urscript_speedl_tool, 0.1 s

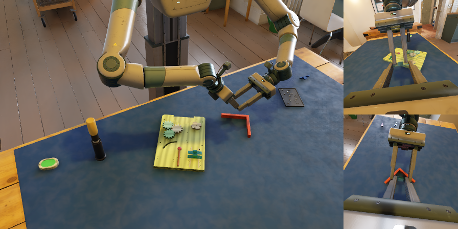R 265 815 918, 55 79 29, 47 -1 -88, 28. L 281 828 927, -82 37 -43, -47 0 88, 55. Base. Camera 1736, 0 69 72, 100 0 0

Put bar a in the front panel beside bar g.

speedl(in_tool([0.000, 0.003, 0.001, 0.00, 0.00, 0.00]), a=5) # right
rq_move(200) # right
speedl(in_tool([0.000, 0.000, 0.000, 0.00, 0.00, 0.00]), a=5) # left
rq_move(166) # left
set_base([0.000, 0.000, 0.00])
